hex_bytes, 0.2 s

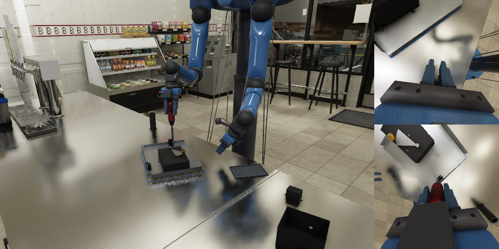R -93 387 1226, -6 98 -17, -94 0 33, 36. L 145 534 1082, -41 83 38, 57 -9 82, 16. Base. Camera 597, -1 35 94, 100 3 0

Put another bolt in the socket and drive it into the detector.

7EC804863800800800FED800800800800800800D50800800800
